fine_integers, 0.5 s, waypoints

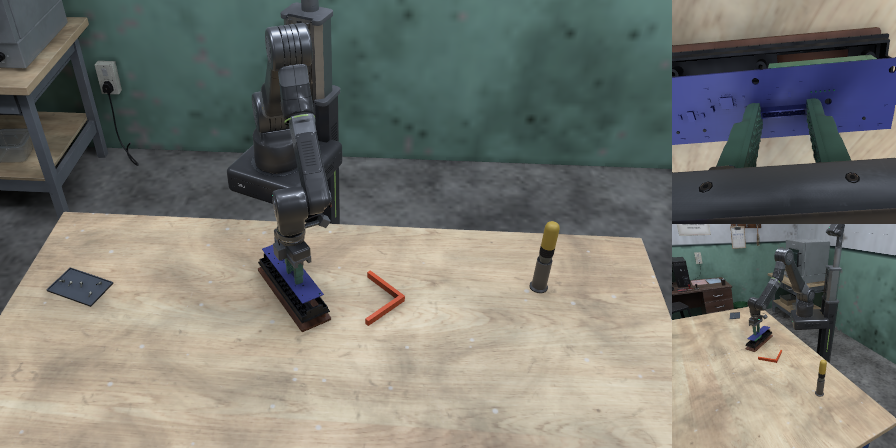R 478 300 99, -1 0 -100, 54 84 0, 35. Base. Camera 1584 1017 1344, -68 -37 -64, -46 89 -2
47841,29997,9933,-8788,-30068,-1,3516,0,0,0

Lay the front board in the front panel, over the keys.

47848,30002,9576,-8786,-30065,8,2517,-11,10,0
